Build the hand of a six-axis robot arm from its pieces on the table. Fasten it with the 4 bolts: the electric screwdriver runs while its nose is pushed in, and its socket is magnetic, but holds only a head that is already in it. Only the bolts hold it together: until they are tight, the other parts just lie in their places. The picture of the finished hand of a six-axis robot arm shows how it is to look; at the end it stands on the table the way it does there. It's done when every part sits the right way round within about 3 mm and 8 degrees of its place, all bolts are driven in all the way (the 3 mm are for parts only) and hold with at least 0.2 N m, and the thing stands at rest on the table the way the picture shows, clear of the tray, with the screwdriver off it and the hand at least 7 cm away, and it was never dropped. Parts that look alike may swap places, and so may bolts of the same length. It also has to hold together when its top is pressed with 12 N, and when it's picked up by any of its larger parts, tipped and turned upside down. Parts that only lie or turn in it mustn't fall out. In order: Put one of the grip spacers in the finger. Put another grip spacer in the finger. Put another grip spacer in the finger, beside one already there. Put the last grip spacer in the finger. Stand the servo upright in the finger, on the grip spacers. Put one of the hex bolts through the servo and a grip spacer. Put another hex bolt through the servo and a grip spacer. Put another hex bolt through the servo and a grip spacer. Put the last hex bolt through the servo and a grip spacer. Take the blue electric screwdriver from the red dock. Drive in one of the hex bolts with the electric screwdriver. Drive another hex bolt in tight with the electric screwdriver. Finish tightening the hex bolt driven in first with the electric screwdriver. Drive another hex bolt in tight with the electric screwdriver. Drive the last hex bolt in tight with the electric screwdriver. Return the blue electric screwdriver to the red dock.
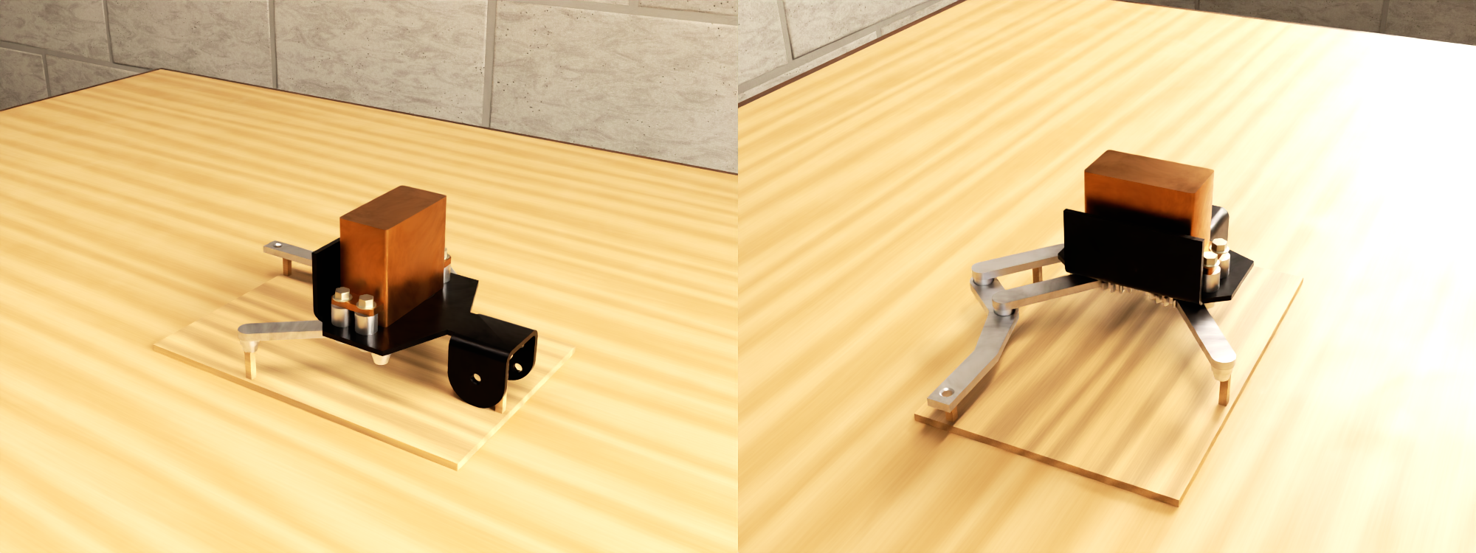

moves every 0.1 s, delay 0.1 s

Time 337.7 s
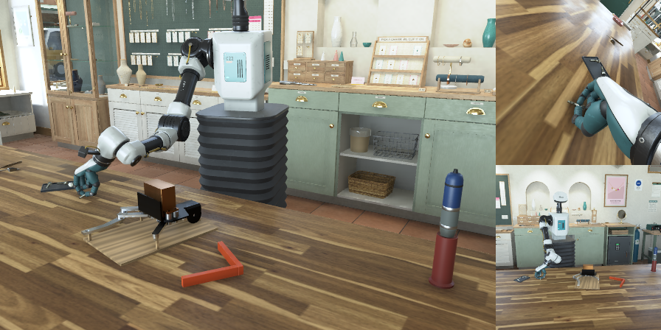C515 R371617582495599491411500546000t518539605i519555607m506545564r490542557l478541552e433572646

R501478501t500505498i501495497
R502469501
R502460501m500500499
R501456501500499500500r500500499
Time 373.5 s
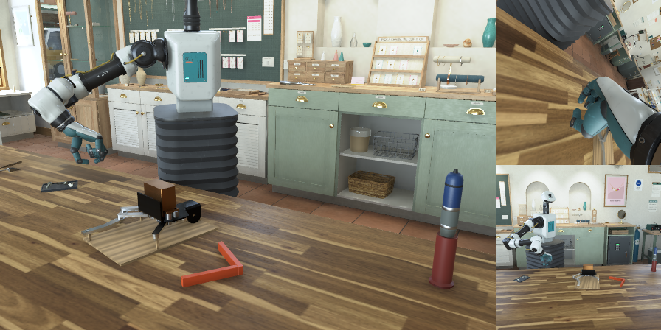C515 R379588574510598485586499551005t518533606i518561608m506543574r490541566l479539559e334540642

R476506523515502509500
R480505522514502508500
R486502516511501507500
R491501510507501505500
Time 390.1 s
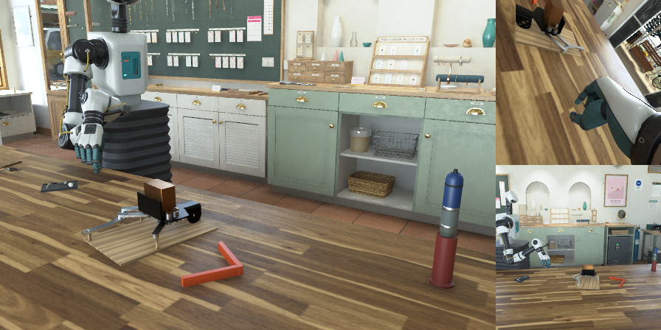C515 R384591577500600500509500400011t515529624i516566625m506543574r490541566l479539559e336583655

Rt500499500 B478515462
B470521447
B464525438
B462527434
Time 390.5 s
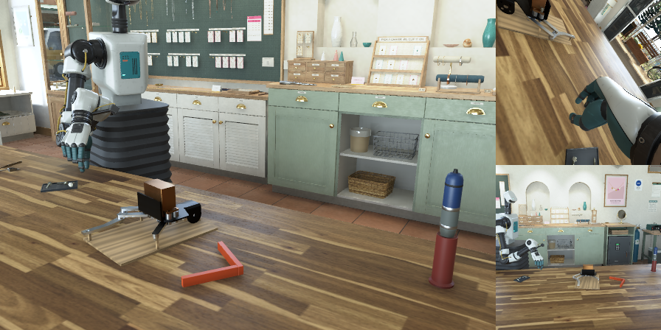C515 R364591588500600500497500400012t515528624i515566625m506543575r490541566l479539560e325583675

B464525437
B469522445
B477517459
B487509477
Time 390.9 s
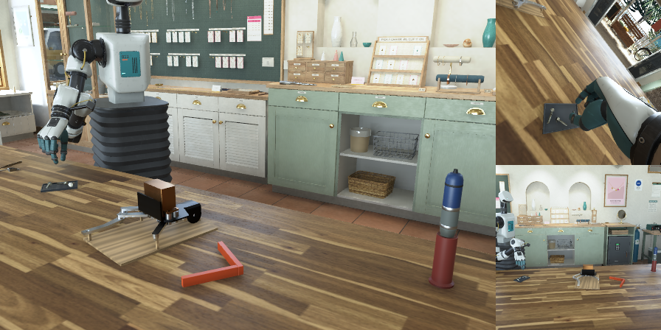C515 R338590608501600500480500402012t515527624i515566625m506543575r490541566l479539560e315583697

hold
hold
hold
hold
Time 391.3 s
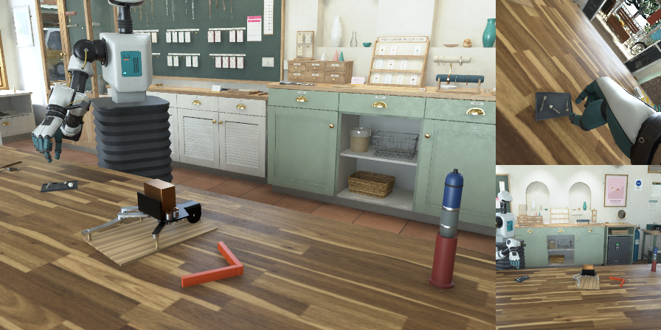C515 R334591610501600500478500402012t515527624i515566625m506543575r490541566l479539560e314583699

hold
hold
hold
hold
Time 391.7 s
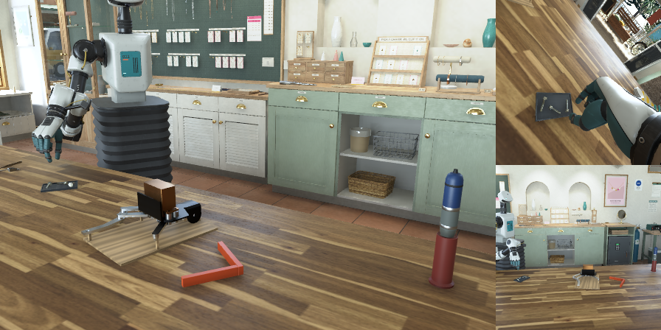C515 R335591611500600500478500402012t515527624i515566625m506543575r490541566l479539560e315583699

hold
hold
hold
hold
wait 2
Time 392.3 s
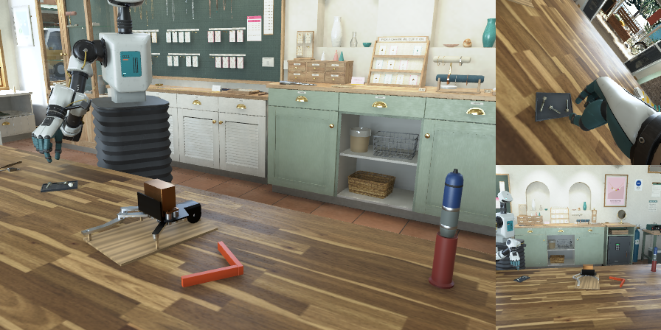C515 R335591610500600500478500402012t515527624i515566625m506543575r490541566l479539560e314583699

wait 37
R502500501
R507505500
R513512499
R519518497500499500500
R520521496
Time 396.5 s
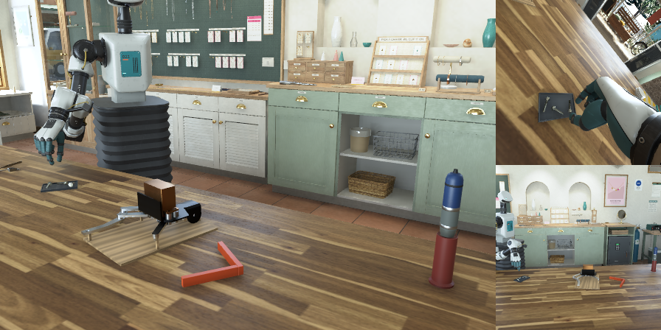C515 R338595610500600500478500402012t515527624i515566625m506543575r490541566l479539560e321584701

R515520497
R508519499
R503517500
R501513500
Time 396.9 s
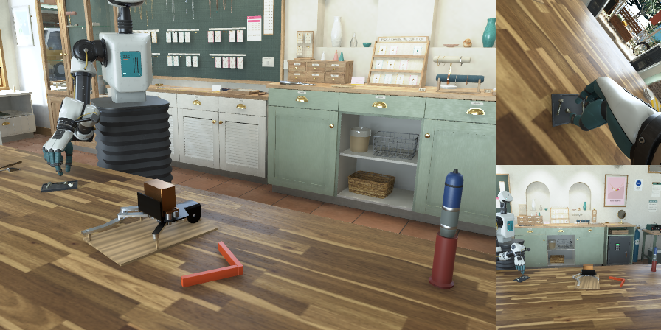C515 R344604608500600500479500402012t515527624i515566625m506543575r490541566l479539560e326585703

R500506501
hold
hold
R501498501
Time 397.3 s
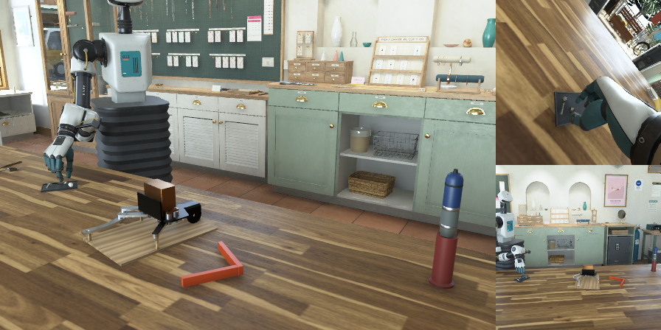C515 R344607608501600500479500402012t515527624i515566625m506543575r490541566l479539560e325586704

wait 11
R500500501
R500503501500499500500
R499505501
R499505501499499501500
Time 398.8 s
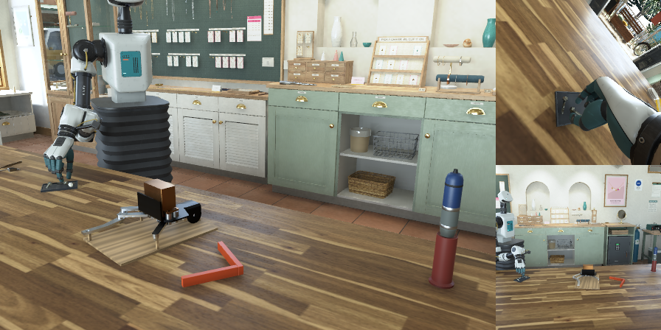C515 R343609608501600500480500402012t515527624i515566625m506543575r490541566l479539560e325586705

R499504502
R499503502500499500500
R499502501
hold
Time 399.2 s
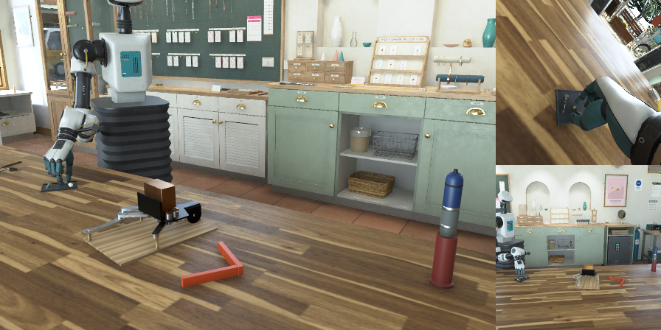C515 R343611608500600500481500402012t515527624i515566625m506543575r490541566l479539560e324586706

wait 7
R501500501
R501501501
R501501501
R501501501
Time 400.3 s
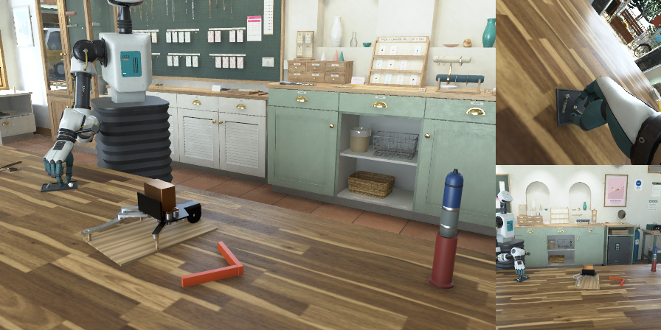C515 R343612608500600500481500402012t515527624i515566625m506543575r490541566l479539560e324586706

hold
R500498501
hold
hold
hold
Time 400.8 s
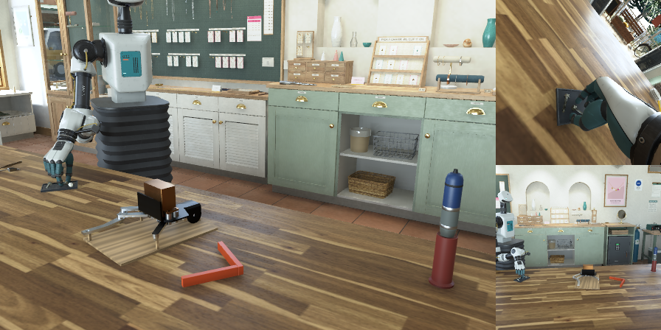C515 R343612608500600500481500402012t515527624i515566625m506543575r490541566l479539560e324586706

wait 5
Rt500505500i500496500
hold
Ri500496500
Rt500504500i500495500
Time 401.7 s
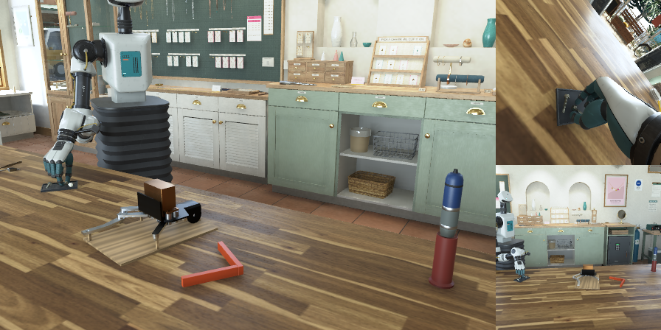C515 R343611608500600500481500402006t515532624i515563625m506543575r490541566l479539560e324586706

Rt500504500
Rt500504500i501495500
R500499502t500501500i500498500
Rt500502499i501496499m500500498r500500498l500500499
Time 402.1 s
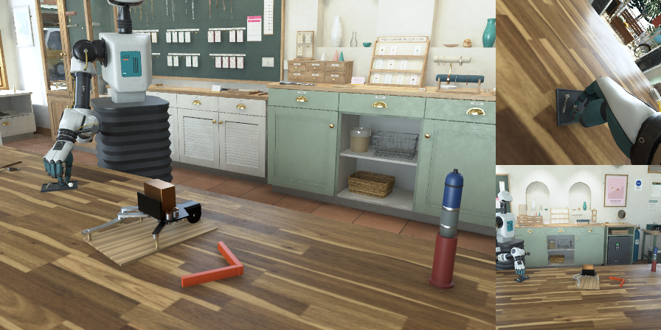C515 R343611608500600500481500402002t515535625i516559626m506543575r490541566l479539560e324586706

Rt500504499i501495499m500500497r500500497l500500498
Rm500500497l500500497
Rm500500497r500500497
hold
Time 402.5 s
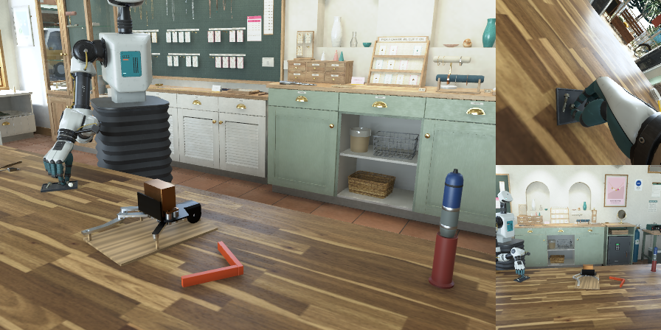C515 R343612609500600500481500402000t515537624i517556625m506543571r490541563l479539557e324586706

R501498501i500498499m500500498
Rt500502499l500501499
hold
hold
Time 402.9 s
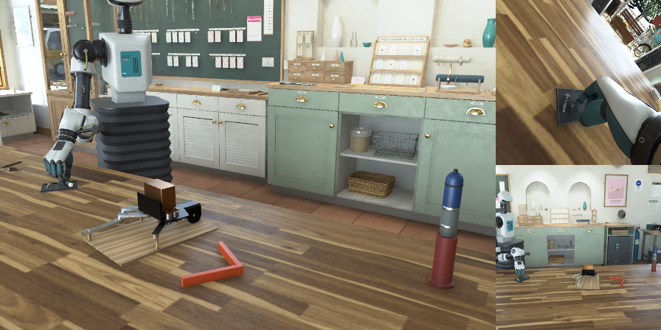C515 R343612609500600500481500402000t515537624i516555625m507543570r490541562l479540556e324586706

Rt500502500
hold
hold
hold
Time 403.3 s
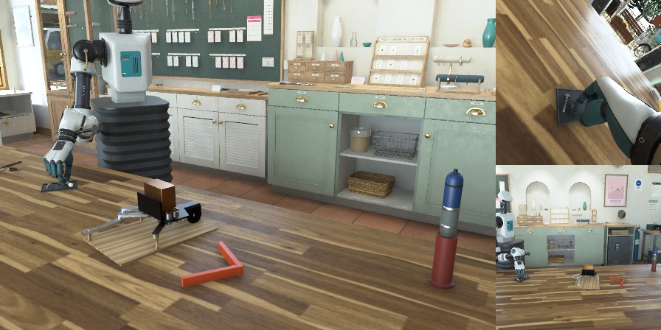C515 R343611608500600500481500402000t515538624i516555625m507543570r490541562l479540556e324586706

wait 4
Ri500499500
hold
hold
Ri500498499
Rt500502499
